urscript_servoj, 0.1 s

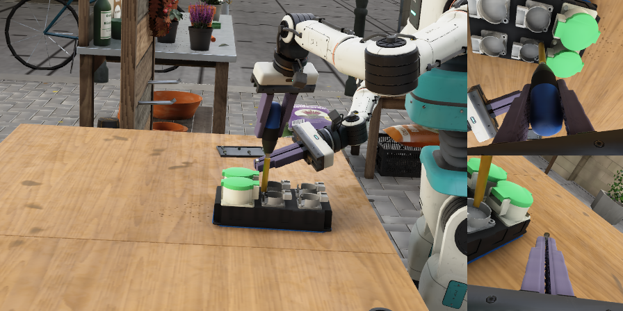R joints 31 31 -89 105 -47 -51 -110, 465 16 837, 84 45 -29, 53 -76 37, 3. L joints 67 56 -71 119 79 -71 -2, 442 143 954, 20 -37 -91, 89 46 1, 36. Torso joints 409. Base. Camera 337 1789 1363, 10 -96 -27, -99 -12 6
servoj([0.5325, 0.5394, -1.5503, 1.8376, -0.8137, -0.8927, -1.9169]) # right
rq_move(250) # right
servoj([1.1697, 0.9813, -1.2476, 2.0800, 1.3803, -1.2360, -0.0383]) # left
rq_move(184) # left
set_torso([0.409])
set_base([0.000, 0.000, 0.0000])

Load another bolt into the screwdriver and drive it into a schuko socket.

rq_move(255) # right
servoj([1.1761, 0.9741, -1.2487, 2.0723, 1.3930, -1.2534, -0.0386]) # left
rq_move(254) # left
